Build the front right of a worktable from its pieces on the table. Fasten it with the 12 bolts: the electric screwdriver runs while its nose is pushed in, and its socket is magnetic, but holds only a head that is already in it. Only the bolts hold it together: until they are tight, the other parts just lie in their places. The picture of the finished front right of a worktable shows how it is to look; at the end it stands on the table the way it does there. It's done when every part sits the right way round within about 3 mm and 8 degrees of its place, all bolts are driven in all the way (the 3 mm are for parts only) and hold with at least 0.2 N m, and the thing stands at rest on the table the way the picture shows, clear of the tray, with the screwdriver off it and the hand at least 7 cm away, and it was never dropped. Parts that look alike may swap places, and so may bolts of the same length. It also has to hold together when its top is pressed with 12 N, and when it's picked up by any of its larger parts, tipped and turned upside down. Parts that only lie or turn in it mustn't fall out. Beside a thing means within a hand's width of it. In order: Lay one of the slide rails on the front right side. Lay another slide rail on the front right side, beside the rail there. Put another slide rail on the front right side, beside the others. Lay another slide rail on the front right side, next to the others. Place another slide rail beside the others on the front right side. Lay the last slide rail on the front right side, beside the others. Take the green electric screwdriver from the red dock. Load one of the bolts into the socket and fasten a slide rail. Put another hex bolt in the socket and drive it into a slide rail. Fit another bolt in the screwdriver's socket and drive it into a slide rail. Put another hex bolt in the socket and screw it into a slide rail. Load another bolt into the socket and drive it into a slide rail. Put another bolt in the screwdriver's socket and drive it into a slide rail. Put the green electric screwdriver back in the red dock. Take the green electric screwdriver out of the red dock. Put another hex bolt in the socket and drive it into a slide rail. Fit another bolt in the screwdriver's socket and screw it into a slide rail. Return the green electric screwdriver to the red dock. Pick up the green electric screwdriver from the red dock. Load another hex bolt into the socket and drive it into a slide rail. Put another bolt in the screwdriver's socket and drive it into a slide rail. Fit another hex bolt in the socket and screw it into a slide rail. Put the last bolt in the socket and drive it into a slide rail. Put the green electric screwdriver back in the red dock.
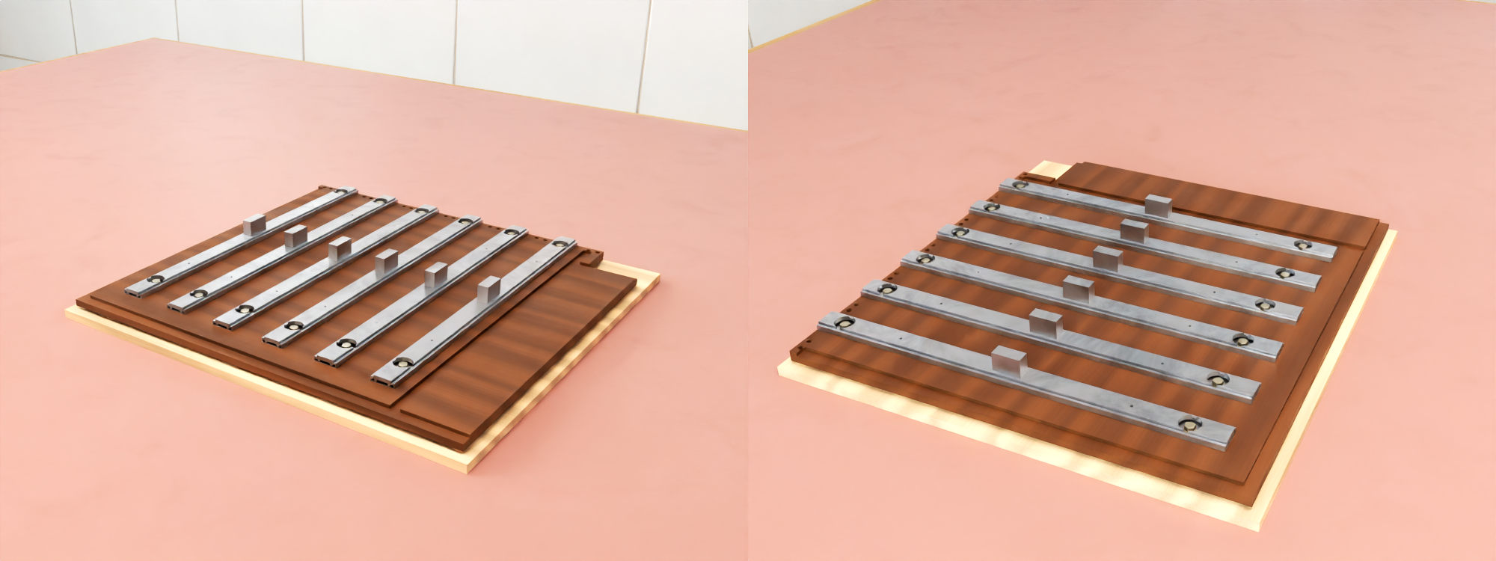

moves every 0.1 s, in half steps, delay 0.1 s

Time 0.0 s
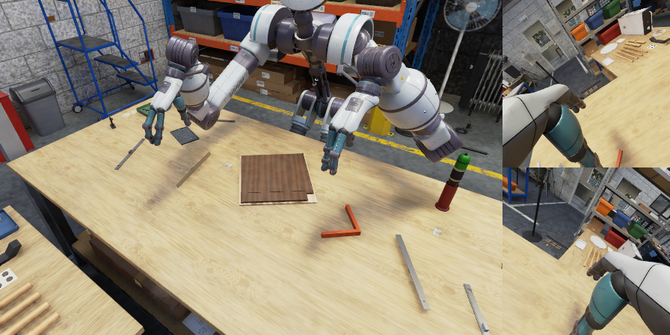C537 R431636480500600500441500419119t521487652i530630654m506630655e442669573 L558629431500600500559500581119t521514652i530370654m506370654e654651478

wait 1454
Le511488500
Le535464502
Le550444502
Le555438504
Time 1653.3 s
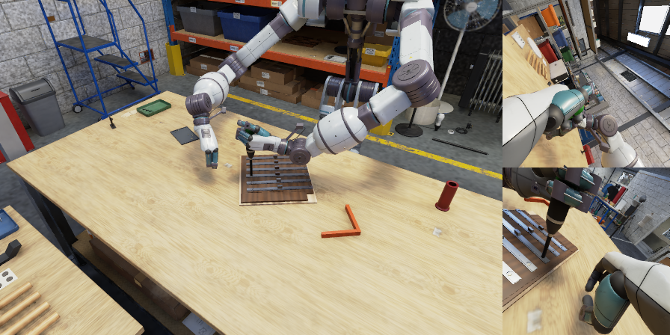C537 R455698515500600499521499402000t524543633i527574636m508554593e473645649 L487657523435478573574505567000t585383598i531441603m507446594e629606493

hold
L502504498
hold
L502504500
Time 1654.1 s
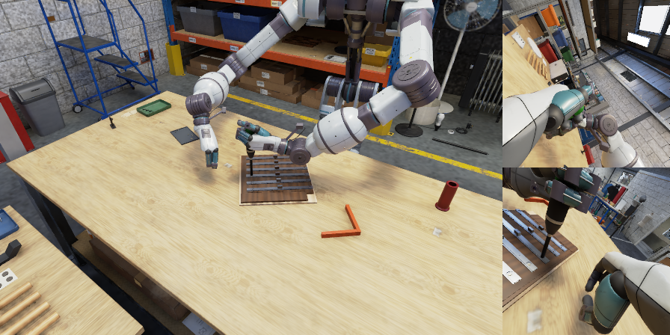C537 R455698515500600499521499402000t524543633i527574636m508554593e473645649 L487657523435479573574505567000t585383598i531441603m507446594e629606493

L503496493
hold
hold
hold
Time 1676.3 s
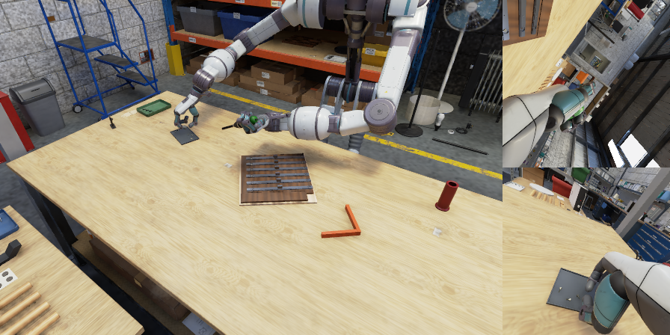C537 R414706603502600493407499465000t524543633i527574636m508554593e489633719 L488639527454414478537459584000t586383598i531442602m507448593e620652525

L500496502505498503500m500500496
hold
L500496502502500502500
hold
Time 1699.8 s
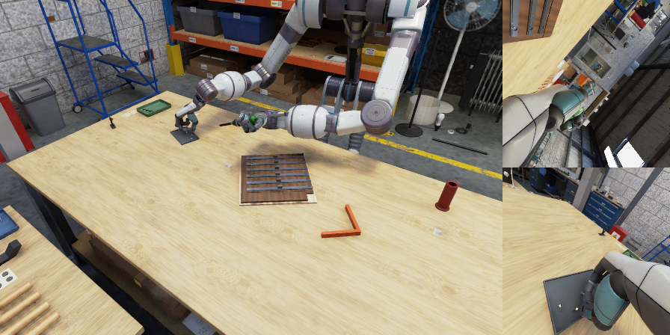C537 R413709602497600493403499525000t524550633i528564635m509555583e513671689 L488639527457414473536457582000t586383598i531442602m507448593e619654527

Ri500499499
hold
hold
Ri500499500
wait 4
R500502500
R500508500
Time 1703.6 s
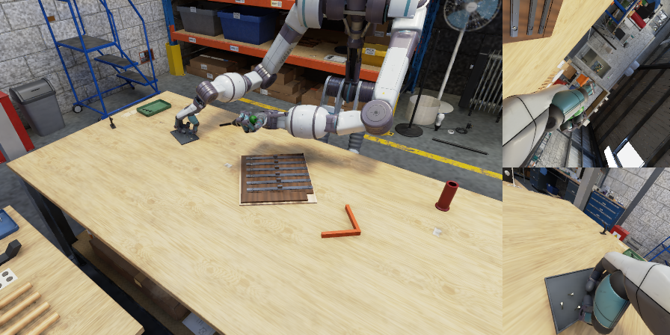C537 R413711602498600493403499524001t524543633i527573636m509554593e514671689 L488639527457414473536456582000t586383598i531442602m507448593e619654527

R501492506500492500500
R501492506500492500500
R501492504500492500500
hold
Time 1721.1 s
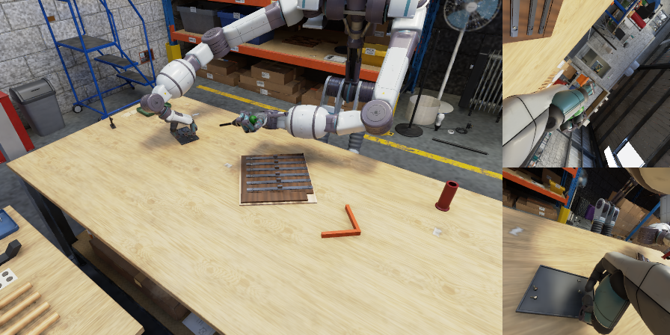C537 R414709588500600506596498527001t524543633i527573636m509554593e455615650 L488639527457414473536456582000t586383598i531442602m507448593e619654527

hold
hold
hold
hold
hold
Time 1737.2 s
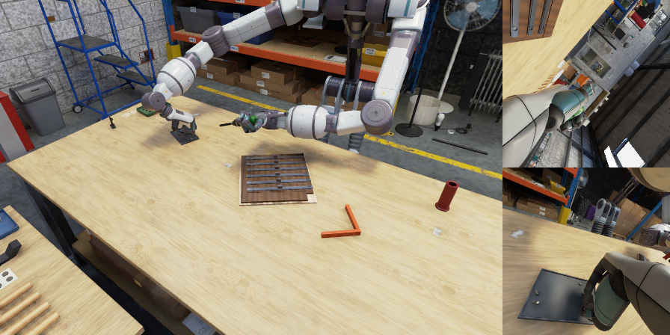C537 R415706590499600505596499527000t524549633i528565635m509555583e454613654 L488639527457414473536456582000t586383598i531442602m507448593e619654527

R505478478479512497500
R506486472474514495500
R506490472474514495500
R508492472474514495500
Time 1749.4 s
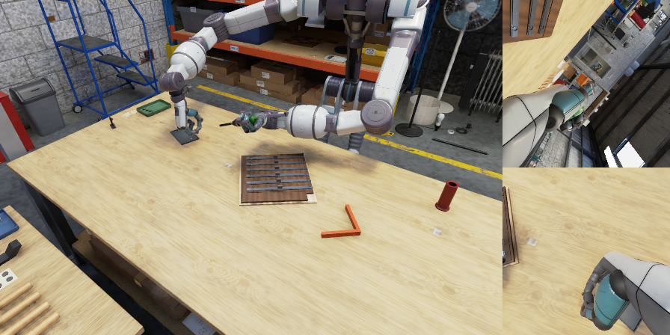C537 R434693583560572536454567442000t524550633i528564635m509555583e455604681 L488639527457414473536457582000t586383598i531442602m507448593e619654527

R534478476485510516500
R536478476483510514500
R534478476481510515500
R535478474481512516500
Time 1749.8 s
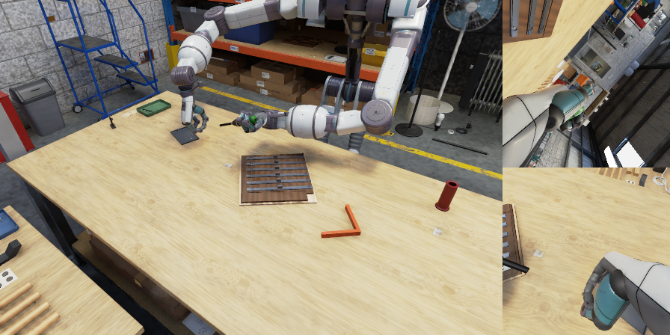C537 R441689578553581523443555439000t524550633i528564635m509555583e455598687 L488639527457414473537457582000t586383598i531442602m507448593e619654527

R539476473481512516500
R539476473483510514500
R537476471483510514500
R532478470481512516500
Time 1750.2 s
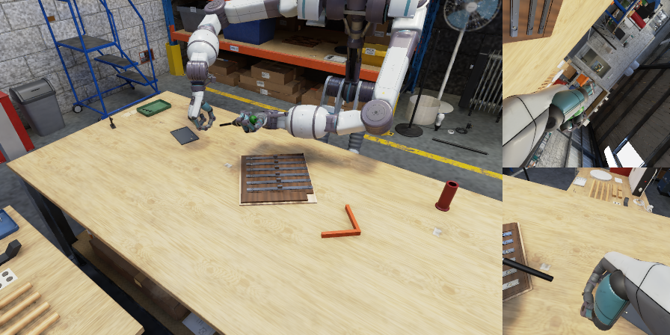C537 R449684571544589508433539437000t524550633i528564635m509555583e455591692 L488639527457414473537457582000t586383598i531442602m507448593e619654527

R532480470483510514500
R529482473488506509500
R523484476491504506500e497498495
R522488479
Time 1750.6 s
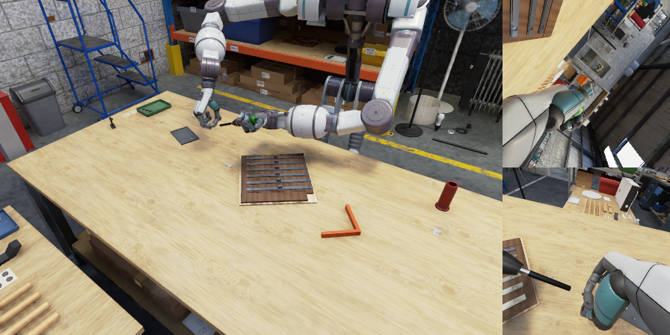C537 R455680564536593496426526438000t524550633i528564635m509555583e455589694 L488639527457414473536457582000t586383598i531442602m507448593e619654527

R515490484
R508492492
hold
hold
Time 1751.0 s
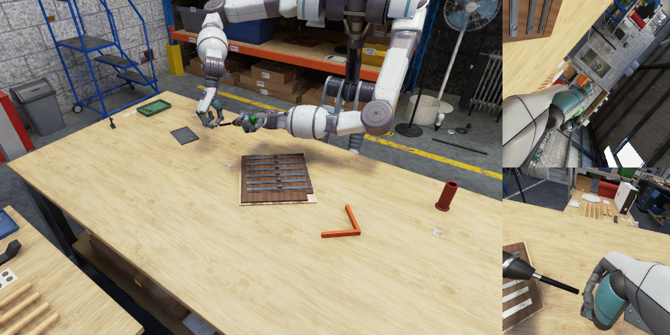C537 R457679562535593495425525439000t524550633i528564635m509555583e455590693 L488639527457414473536457582000t586383598i531442602m507448593e619654527

hold
hold
R500498500
hold
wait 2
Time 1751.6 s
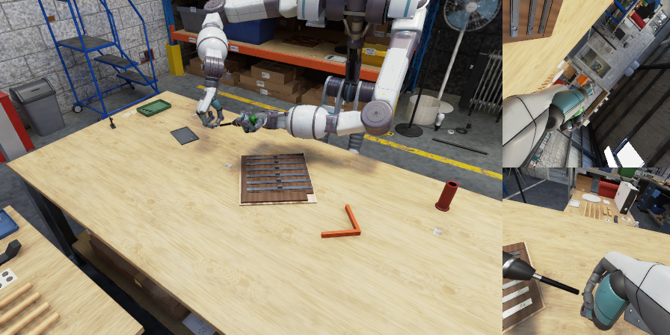C537 R457678562535593495425525438000t524550633i528564635m509555583e455590693 L488639527457414473536457582000t586383598i531442602m507448593e619654527

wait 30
R504498499497502503500
R508498498495504505500
R508498498493504506500
R505498497493504506500
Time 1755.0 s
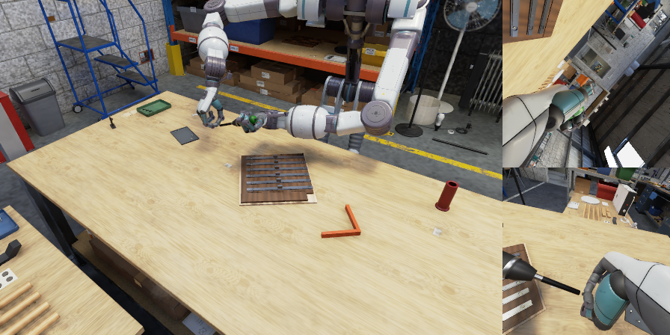C537 R458678561534594492424522439000t524550633i528564635m509555583e455589693 L488639527457414473536457582000t586383598i531442602m507448593e619654527

R503498497
R502498498500500500500
R502498498
R502498498503498497500
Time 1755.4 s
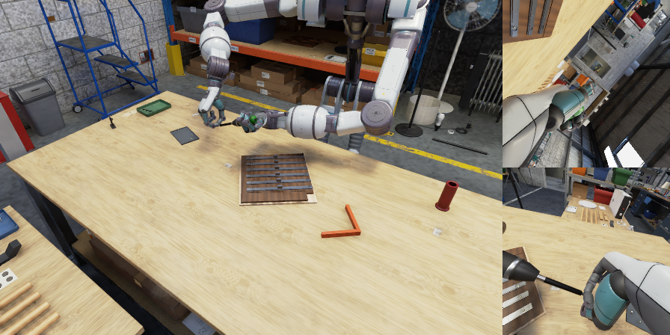C537 R459678561531594489422519440000t524550633i528564635m509555583e455589694 L488639527457414473536457582000t586383598i531442602m507448593e619654527

hold
R502500500503498497500
R500500500503498497500
R500500498503498497500
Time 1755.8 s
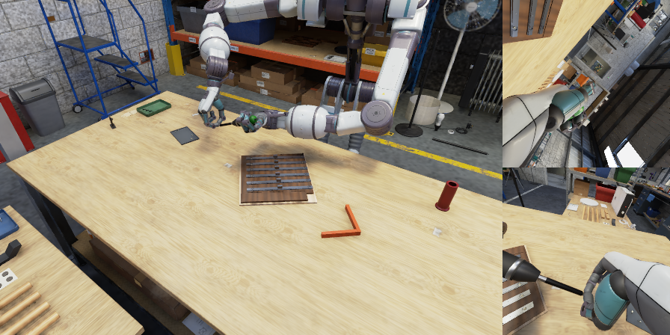C537 R459678560533594492423521439000t524550633i528564635m509555583e455590693 L488639527457414473536456582000t586383598i531442602m507448593e619654527

R500500498503498497500
hold
R502498500502498498500
R502498498503498497500
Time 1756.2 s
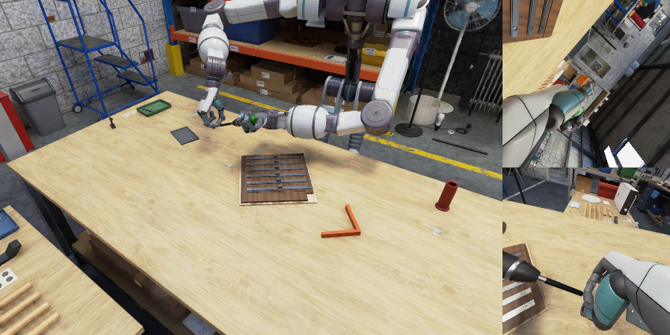C537 R459678560535593494425524439000t524550633i528564635m509555583e455591692 L488639527457414473536456582000t586383598i531442602m507448593e619654527

R500498498503498497500
R500498500
R500498500502500500500
hold
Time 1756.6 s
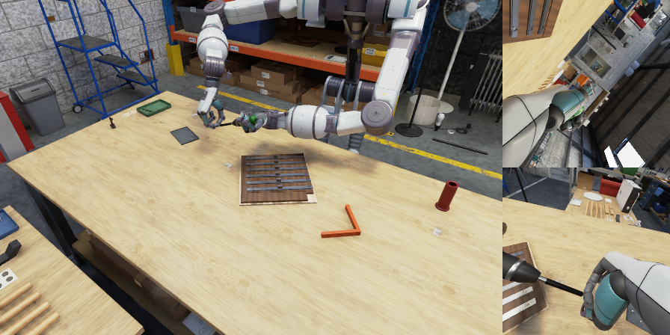C537 R459678560537593496426527438000t524550633i528564635m509555583e455592691 L488639527457414473536456582000t586383598i531442602m507448593e619654527

hold
hold
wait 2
R500500502498500500500
R499502504497502503500
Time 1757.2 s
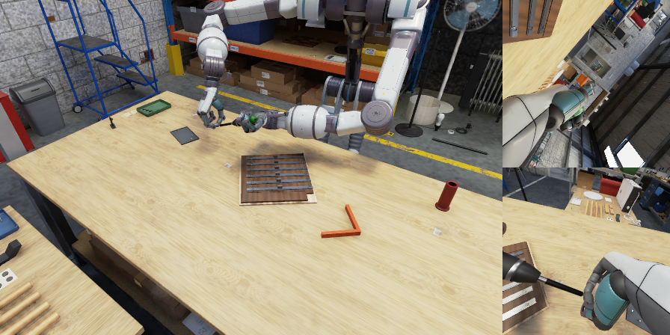C537 R459677560537593497426527439000t524550633i528564635m509555583e455592691 L488639527457414474536457582000t586383598i531442602m507448593e619654527

R495504507495502505500
R493504508497502503500
R495504505
hold
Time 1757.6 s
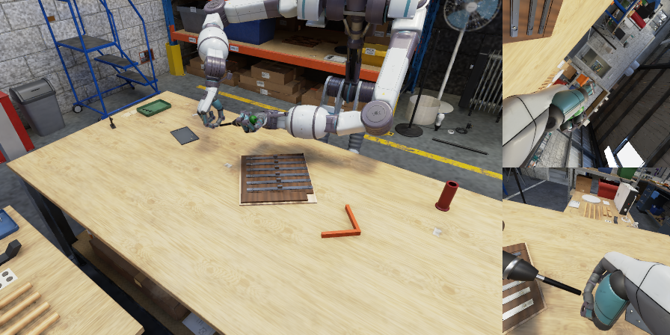C537 R458678561535594494425524439000t524550633i528564635m509555583e455590693 L488639527457414473536457582000t586383598i531442602m507448593e619654527

hold
R500500502
hold
hold
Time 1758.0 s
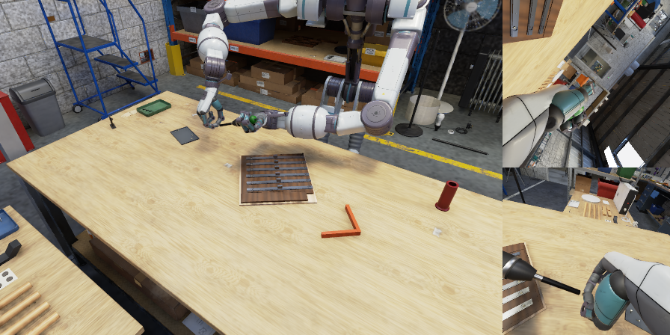C537 R458679561535593494425524439000t524550633i528564635m509555583e455590693 L488639527457414473536456582000t586383598i531442602m507448593e619654527

hold
hold
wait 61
R502498498498502502500
R505498495495502505500
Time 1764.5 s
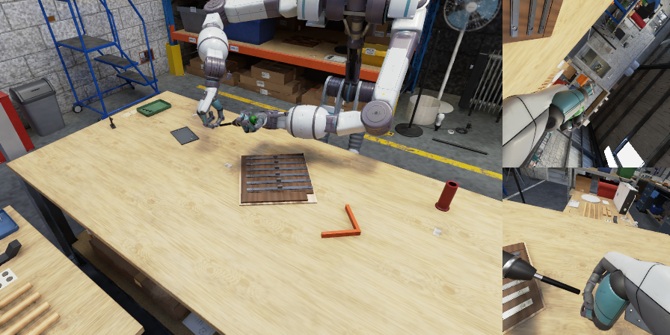C537 R458679561535594494425524439000t524550633i528564635m509555583e455590693 L488639527457414473536456582000t586383598i531442602m507448593e619654527

R507496496493504506500
R506496499493504506500
R504496499
hold
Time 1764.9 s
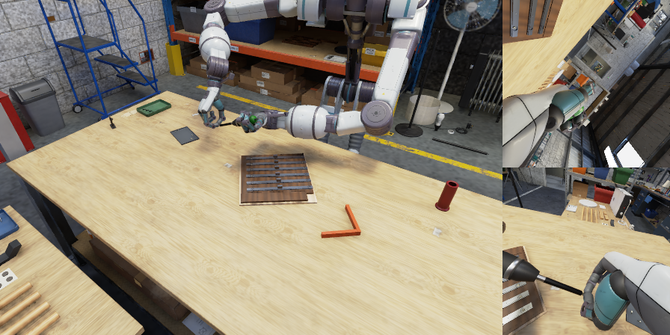C537 R459678560531594489422519440000t524550633i528564635m509555583e455589694 L488639527457414473536457582000t586383598i531442602m507448593e619654527

R502498498
R502498498502498498500
R502500498503498497500
R500500498503498497500
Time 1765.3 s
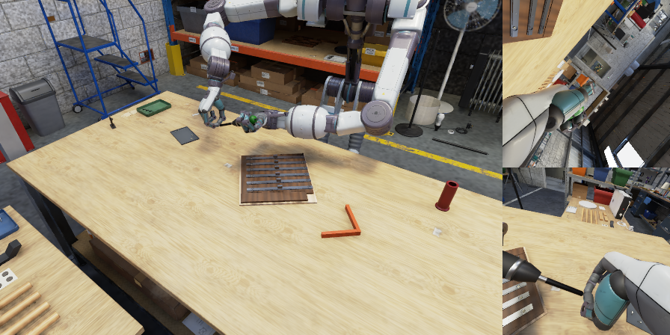C537 R459678560531594489423519440000t524550633i528564635m509555583e455590694 L488639527457414473536456582000t586383598i531442602m507448593e619654527

R500500500503498497500
R500498500
R500498500503498497500
R502500500
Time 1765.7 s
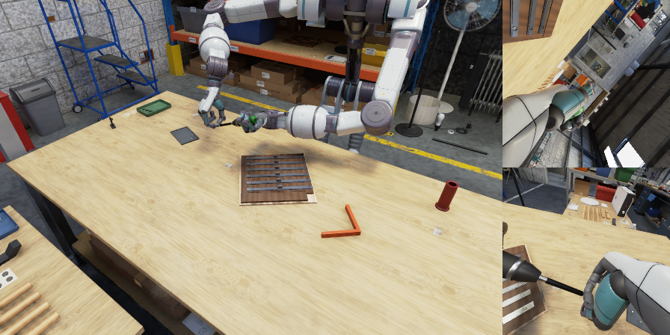C537 R459678560533594492424522439000t524550633i528564635m509555583e455591693 L488639527457414473536456582000t586383598i531442602m507448593e619654527

R502500498503498497500
hold
R500498498502498498500
R498502500503498497500
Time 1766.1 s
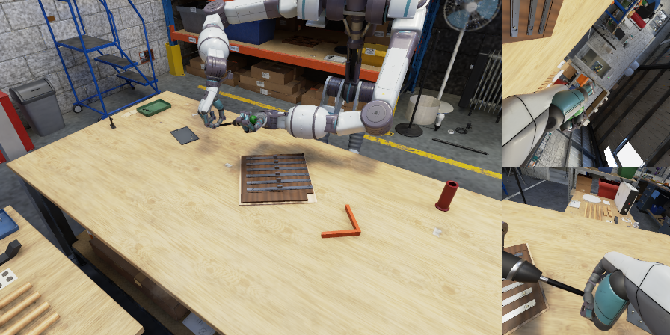C537 R459678560535593494425525439000t524550633i528564635m509555583e455592692 L488639527457414473536456582000t586383598i531442602m507448593e619654527

hold
hold
R500498500 Li500501496
hold
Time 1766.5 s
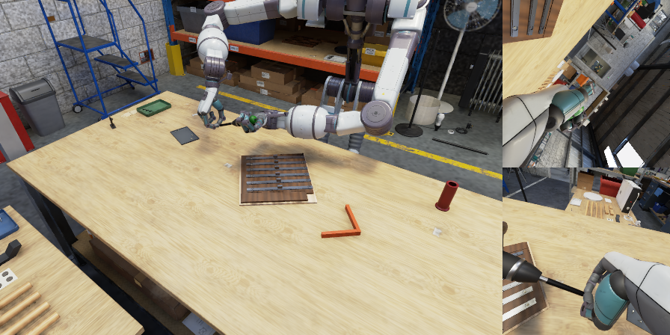C537 R459678560536593496426526438000t524550633i528564635m509555583e455592691 L488639527457414473536456582000t586383598i531442602m507448593e619655527

Lm500499496
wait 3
R502500498
hold
hold
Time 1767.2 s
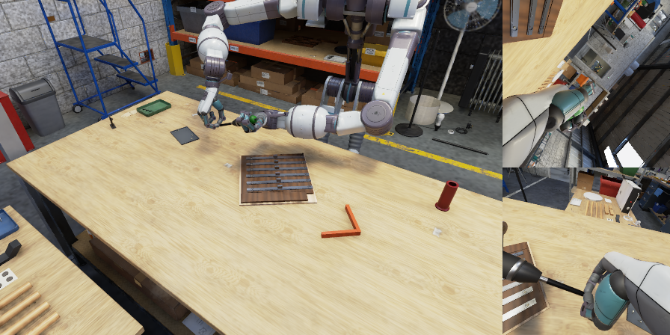C537 R459678560536593496426526438000t524550633i528564635m509555583e455593691 L488639527457414473536457582000t586383598i531442602m507448593e619654527

hold
R500498502
hold
R497500505
R493502508
R492504508
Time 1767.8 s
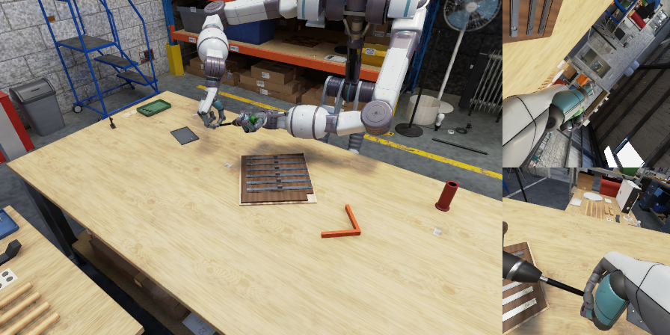C537 R459678560536593496426526438000t524550633i528564635m509555583e455592691 L488639527457414473537456582000t586383598i531442602m507448593e619654527

R493504506t500502499i500498499
R495504505
hold
hold
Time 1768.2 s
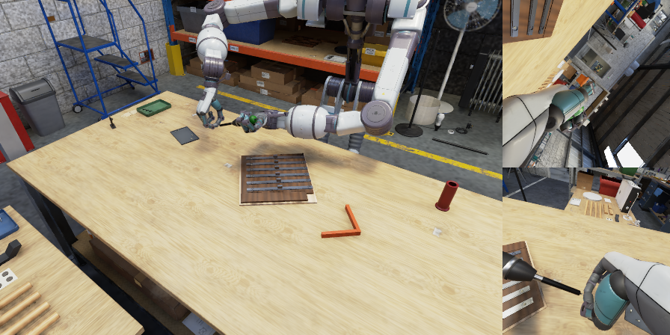C537 R458679561536593496426526438000t524550633i528564635m509555583e455591692 L488639527457414473536456582000t586383598i531442602m507448593e619655527

hold
R500500500
Rm500500501
hold
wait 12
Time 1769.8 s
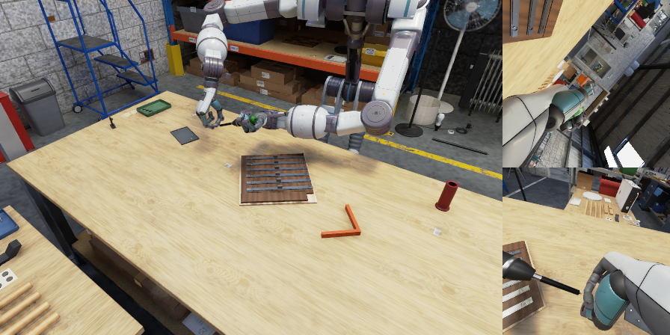C537 R458679561536593496426526438000t524550633i528564635m509555584e455591692 L488639527457414473536456582000t586383598i531442602m507448593e619654527

hold
hold
hold
hold
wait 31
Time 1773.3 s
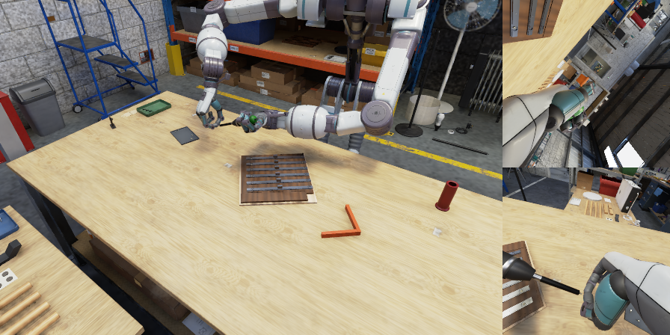C537 R458679561536593496426526438000t524550633i528564635m509555584e455591692 L488639527457414473536457582000t586383598i531442602m507448593e619654527

hold
hold
hold
hold
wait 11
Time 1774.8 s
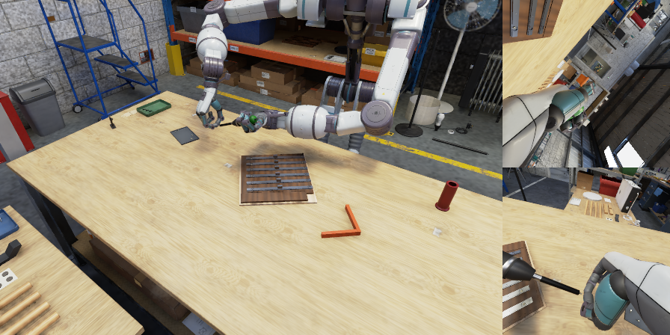C537 R458679561536593496426526438000t524550633i528564635m509555584e455591692 L488639527457414473536456582000t586383598i531442602m507448593e619654527

hold
hold
hold
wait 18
R498506500500498500500t500501499i500501500m500500502 L508498498497502497500
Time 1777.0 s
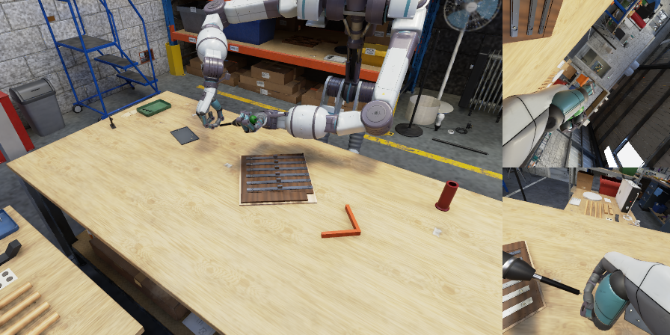C537 R458679561536593496426526438000t524550633i528564635m509555584e455591692 L488639527457414473536456582000t586383598i531442602m507448593e619654527

R496510501498494502500t500497500i499505501m500499504 L520500496492502493500
R511512485497484505500t500494500i499509501m500499505 L529500492488502490500
R531512464495474505500t500493500i499508500m500499505 L533500491485504487500
R546514449495466507500m500499504 L539500491482506484500e552472458
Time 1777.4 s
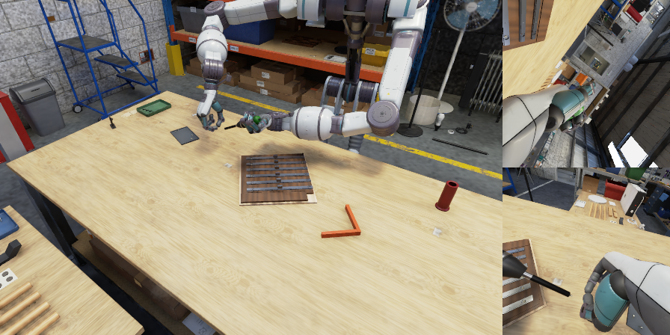C537 R459681559535594498431524432000t524546633i527570636m509554589e455593691 L492639526452415480535460585000t586383598i531442602m507448593e624653523

R551514444494464510500t500498500m500500503 L545500492478506482500
R553512441492462510500m500501502 L547500492475506481500
R555518443493462508500 L550506495475508481500
R553514445493462508500 L550502493475508481500
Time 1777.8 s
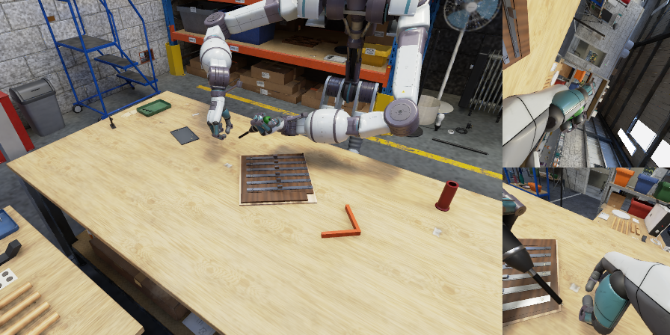C537 R469684548529596502451517415000t524543633i527573635m509554593e455604683 L501641525440420495534469589000t586383598i531442602m507448593e636648514

R554514447493462508500e504538452 L549502491475508481500e563454453
R554516447493464508500 L551504489475506481500
R555516445492464508500 L551504489475508479500
R557516444492462508500 L551504491475508479500
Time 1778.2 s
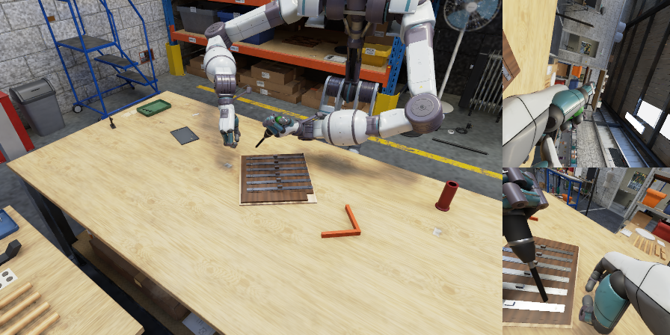C537 R481688536522598505475510404001t524543633i527573635m509554593e456614672 L512642524429431512535480592000t586383598i531442602m507448593e650639505

R555514445493462508500 L551500489473508481500e564444463
R556514447493462508500 L551502491475508481500
R556516447493462508500 L549500489475508479500
R553516445492464508500 L547498490473508479500e560438474
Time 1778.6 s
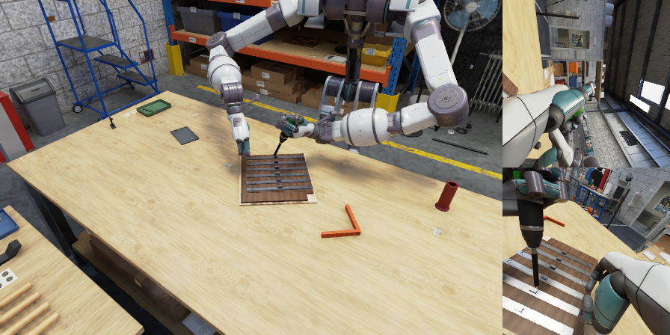C537 R492691524514599505504505400001t524543633i527573635m509554593e458622660 L522644523421445527538491592000t586383598i531442602m507448593e665629498

R551516446493464508500 L547498490473508479500
R547516444494462510500 L547500490475508479500
R545514445494462510500 L547502490475506479500e558440483
R546512447493464508500 L543510490477506480500
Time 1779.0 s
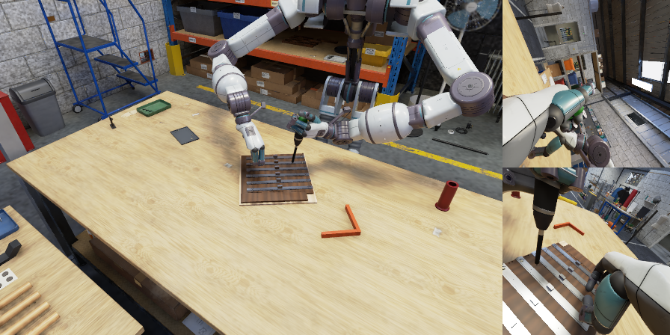C537 R503695512506600504531502405001t524543633i527573635m509554593e462629646 L532645522415464539542502591000t586383598i531442602m507448593e678617494

R545512451493466508500e515512437 L536522494480506484500
R537512463495472505500 L522528497488504490500
R527510476497480503500 L508524500
R514506489497490503500 L500518502498502498500
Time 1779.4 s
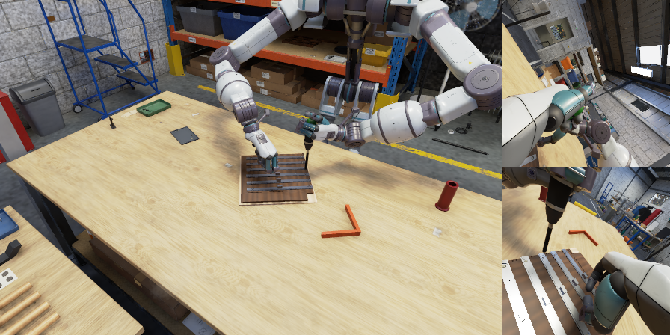C537 R511697502501600501552500415001t524543633i527573635m509554593e465632632 L539650521414476545544508589000t586383598i531442602m507448593e686610492

L498506502498502498500
R500498500
L500498500497500497500
hold
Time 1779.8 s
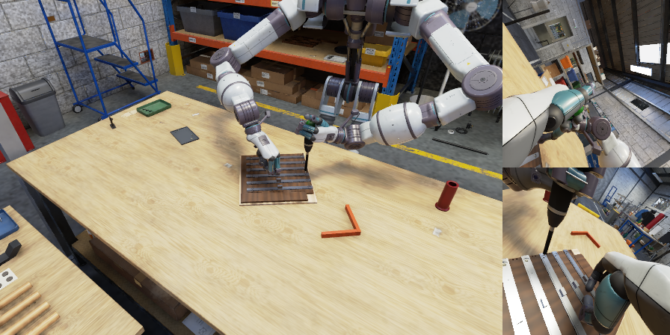C537 R512698501500600499554500416001t524543633i527573635m509554593e466632630 L538652521414477546545508589000t586383598i531442602m507448593e685611493

L500498500
hold
hold
hold
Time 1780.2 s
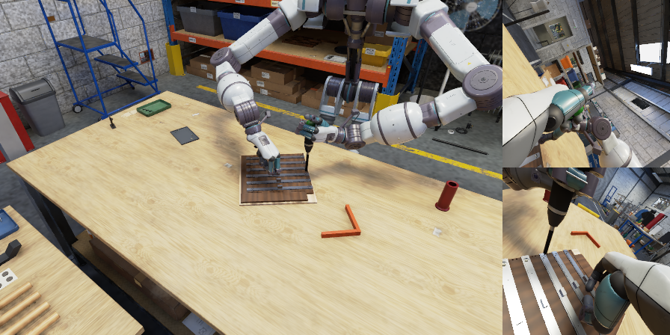C537 R512698501500600499554500416001t524543633i527573635m509554593e466632630 L538652521414477546545508589000t586383598i531442602m507448593e685610493

hold
hold
hold
hold
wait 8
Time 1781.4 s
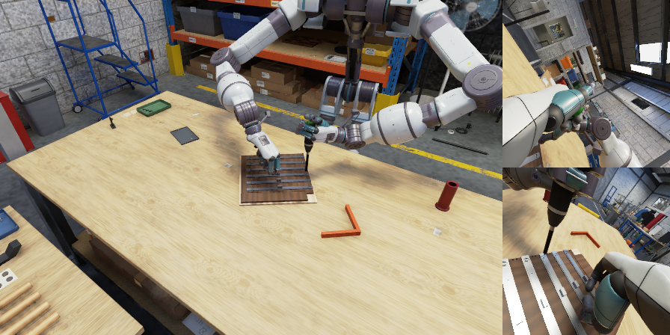C537 R512698501500600499554499416001t524543633i527573635m509554593e466632630 L539652521414477546545508589000t586383598i531442602m507448593e685610493

hold
hold
hold
hold
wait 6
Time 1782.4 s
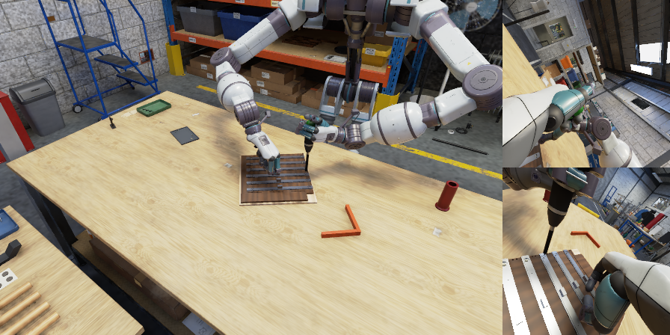C537 R512698501500600499554499416001t524543633i527573635m509554593e466632630 L539652521414477546545508589000t586383598i531442602m507448593e685610493

hold
hold
hold
hold
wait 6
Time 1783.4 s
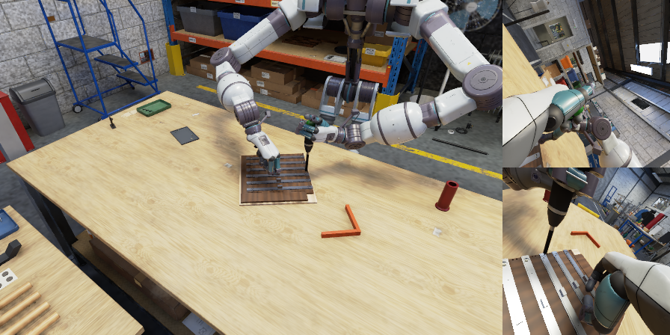C537 R512698501500600499554499416001t524543633i527573635m509554593e466632630 L539652521414477546545508589000t586383598i531442602m507448593e685610493

hold
hold
hold
hold
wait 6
